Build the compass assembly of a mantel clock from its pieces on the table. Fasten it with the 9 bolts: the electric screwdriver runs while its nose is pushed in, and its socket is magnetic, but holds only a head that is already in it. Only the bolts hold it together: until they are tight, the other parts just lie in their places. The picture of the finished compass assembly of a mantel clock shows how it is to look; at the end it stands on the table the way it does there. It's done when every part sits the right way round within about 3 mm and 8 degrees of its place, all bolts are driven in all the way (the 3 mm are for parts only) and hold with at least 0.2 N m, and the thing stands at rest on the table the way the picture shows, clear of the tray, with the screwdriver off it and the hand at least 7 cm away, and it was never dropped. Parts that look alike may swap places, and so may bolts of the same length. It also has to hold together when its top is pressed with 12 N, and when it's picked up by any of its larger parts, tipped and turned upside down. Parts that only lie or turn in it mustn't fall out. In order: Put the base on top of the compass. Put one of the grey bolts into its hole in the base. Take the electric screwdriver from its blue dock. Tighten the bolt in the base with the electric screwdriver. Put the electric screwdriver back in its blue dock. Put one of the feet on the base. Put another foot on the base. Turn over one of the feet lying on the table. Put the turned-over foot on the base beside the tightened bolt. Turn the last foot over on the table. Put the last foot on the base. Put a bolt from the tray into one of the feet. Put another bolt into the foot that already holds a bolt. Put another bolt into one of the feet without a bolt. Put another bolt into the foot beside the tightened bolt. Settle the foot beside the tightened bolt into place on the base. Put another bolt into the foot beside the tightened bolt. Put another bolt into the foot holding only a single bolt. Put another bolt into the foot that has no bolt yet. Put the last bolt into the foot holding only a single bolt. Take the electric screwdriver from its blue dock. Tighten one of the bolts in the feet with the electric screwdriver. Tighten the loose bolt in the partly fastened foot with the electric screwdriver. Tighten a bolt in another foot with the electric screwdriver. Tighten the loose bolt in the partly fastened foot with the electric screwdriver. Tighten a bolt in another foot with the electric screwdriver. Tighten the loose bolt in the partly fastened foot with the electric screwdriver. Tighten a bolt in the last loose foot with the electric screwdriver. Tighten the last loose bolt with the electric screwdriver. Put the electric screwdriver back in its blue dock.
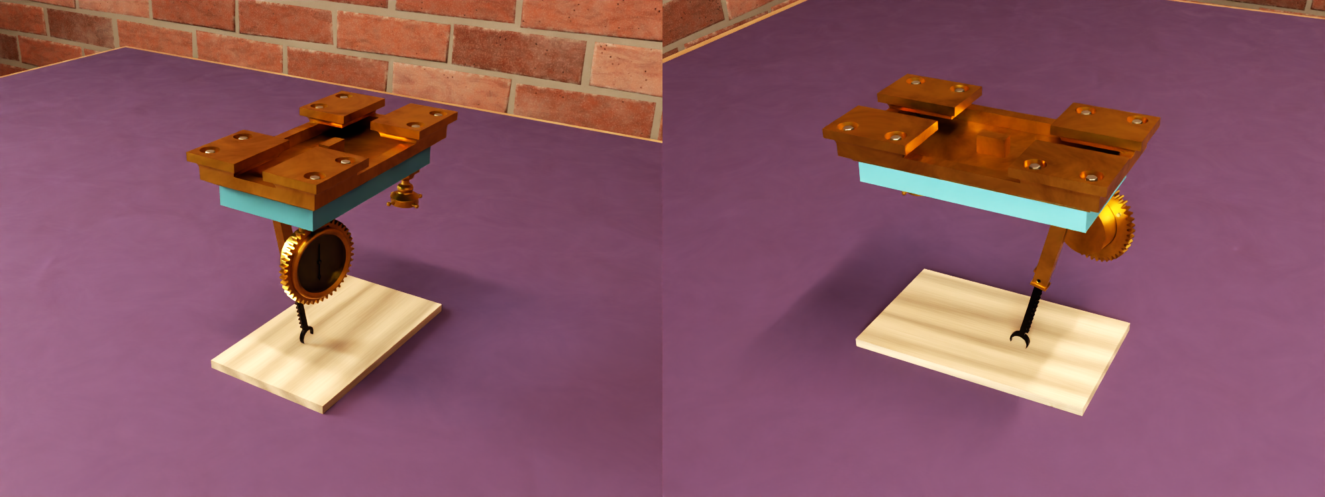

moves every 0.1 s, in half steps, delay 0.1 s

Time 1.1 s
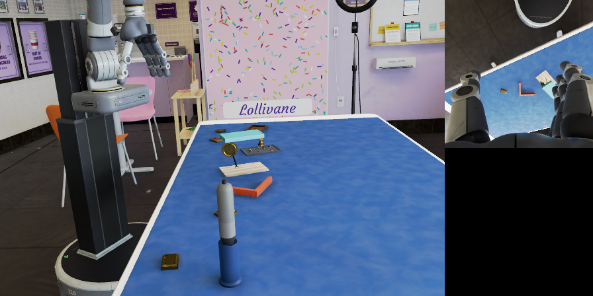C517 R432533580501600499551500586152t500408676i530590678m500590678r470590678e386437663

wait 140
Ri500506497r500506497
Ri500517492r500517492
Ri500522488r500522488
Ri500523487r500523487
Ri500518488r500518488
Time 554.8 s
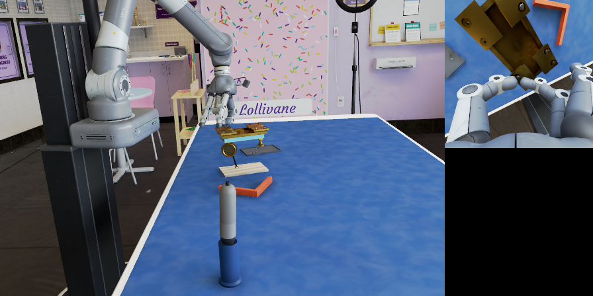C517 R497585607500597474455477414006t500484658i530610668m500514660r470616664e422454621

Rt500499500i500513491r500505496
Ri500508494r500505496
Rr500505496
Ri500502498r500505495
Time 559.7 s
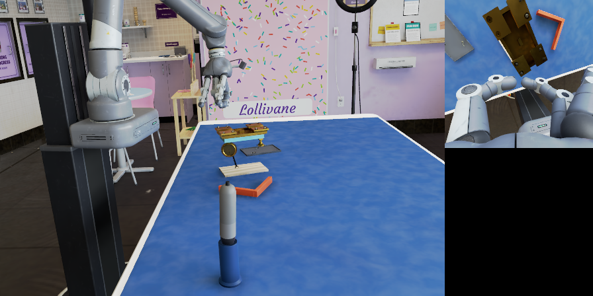C517 R493570613507597477480478404007t500483658i530624657m500514660r470623658e413447598

R474526561503424504500
R475528559503424504500
R475530557503424504500
R473532553503424504500
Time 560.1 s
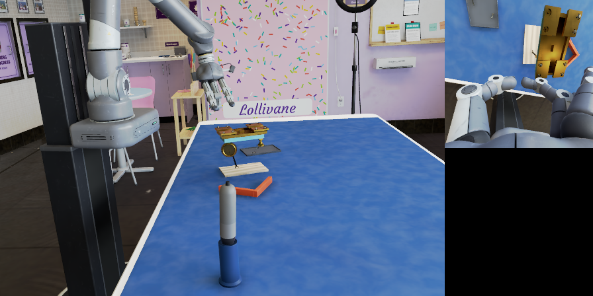C517 R488576626516597485537480409007t500483658i530624657m500514660r470623658e412447596

R472532555503424504500
R474530556503422504500
R479530554502424505500
R487530551502426505500
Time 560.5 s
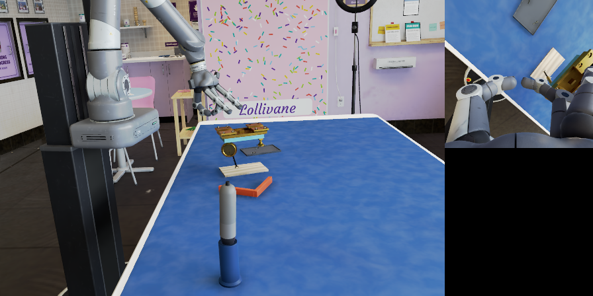C517 R481584640519598497586482453007t500483658i530624657m500514660r470623658e412447600

R495530544501430503500
R503526537501434503500
R509524533500436504500
R517524530500436504500
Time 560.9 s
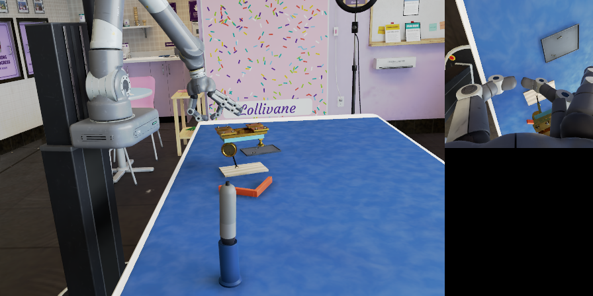C517 R481590648516599505599484497007t500483658i530624657m500514660r470623658e416449608

R522522528499436502500
R528520524499436502500
R533524520499436502500
R541526517499434502500
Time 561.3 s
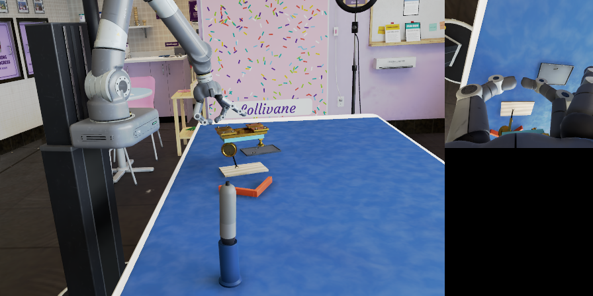C517 R487596655510599510585486551007t500483658i530624657m500514660r470623658e426453614

R550528515499430502500
R558528512499428502500
R564528510498426499500
R566526509498424499500
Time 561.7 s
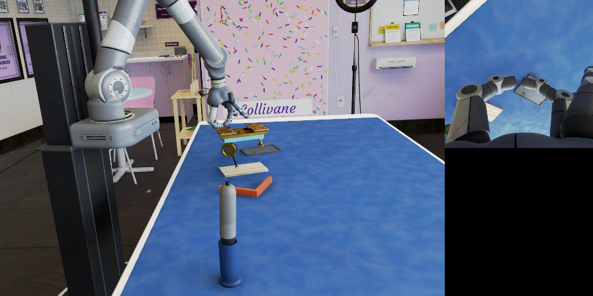C517 R498601658504599512551488585007t500483658i530624657m500514660r470623658e442459617

R566526509498424499500e572542507
R569530508499424497500
R567532507499424497500
R568532505497424496500
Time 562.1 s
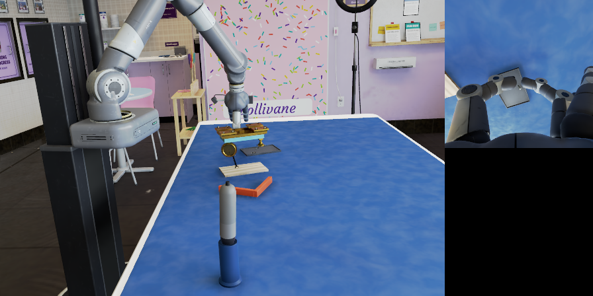C517 R512608660498599510494490599007t500483658i530624657m500514660r470623658e458469617

R570530506498424495500
R562530509500430496500
R546534506502446496500
R530538503502464496500
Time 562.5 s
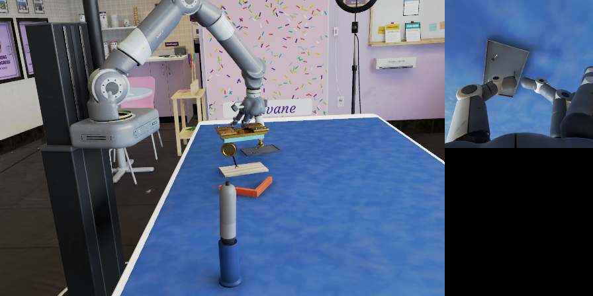C517 R527615662495600507443492581007t500483658i530624657m500514660r470623658e471481616

R513534501501484498500
R504524502
R500510500
hold
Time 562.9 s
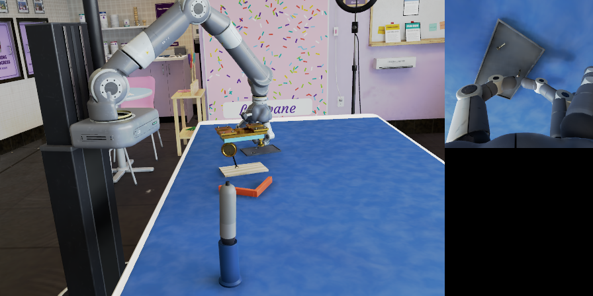C517 R530621662495600507434492574007t500483658i530624657m500514660r470623658e474485617

hold
hold
hold
hold
R500500500
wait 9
R498506499500502500500
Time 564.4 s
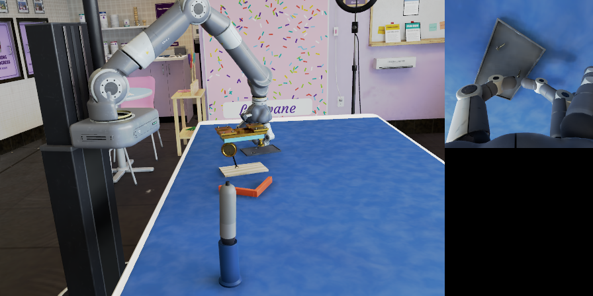C517 R529621662495600507434492575007t500483658i530624657m500514660r470623658e474485617

R499510497500506500500
R501514498500508500500
R501512498500510500500e499504513
R501508498500514500500
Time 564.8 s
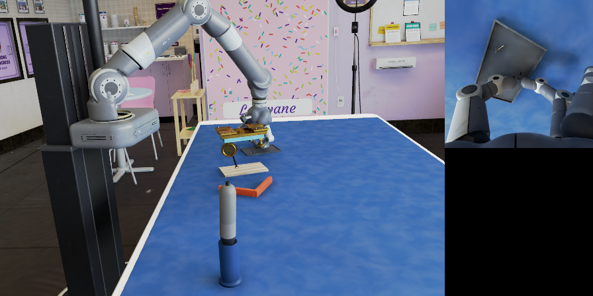C517 R529624662495600507439492578007t500483658i530624657m500514660r470623658e474486618

R502504496500520500500
R502502492500526500500
R501500494501528498500
R498498499499520497500
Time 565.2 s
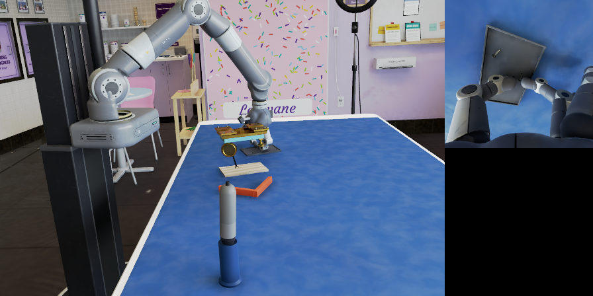C517 R530625660497600508454492588007t500483658i530624657m500514660r470623658e473485619

R496498503500508500500
R499500502500502500500
hold
R500500500
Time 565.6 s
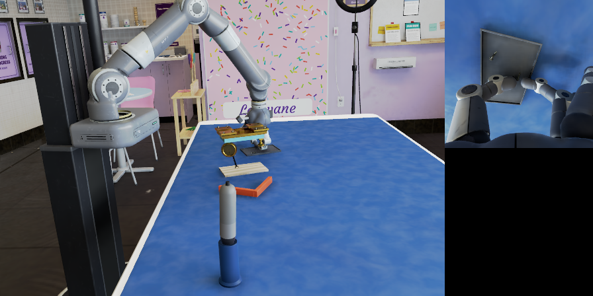C517 R529624661498600508458492590007t500483658i530624657m500514660r470623658e473485620

hold
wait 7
R501502498
hold
hold
